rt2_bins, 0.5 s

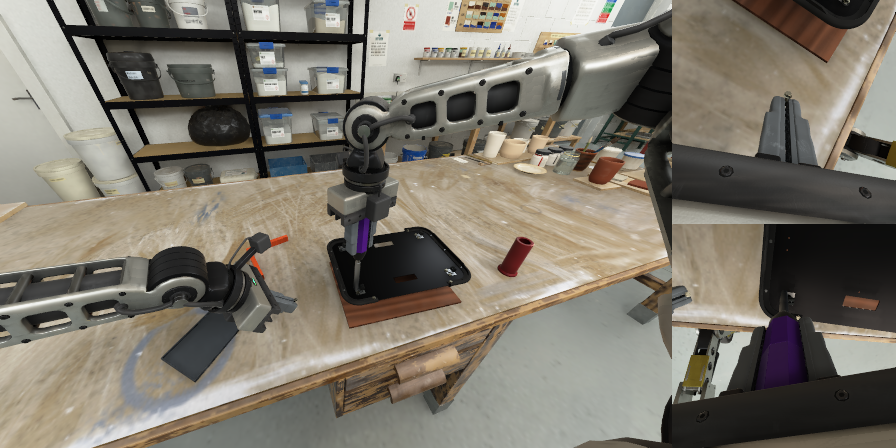R 418 -185 209, 0 0 -100, 26 -97 0, 29. L 414 -38 100, 16 -61 -78, -97 -26 0, 2. Base. Head -20 35. Camera 122 -30 485, 77 -28 -57, -34 -94 0

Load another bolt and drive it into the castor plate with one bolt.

0 128 128 128 128 128 128 254 128 128 128 128 128 128 254 128 128 128 128 128
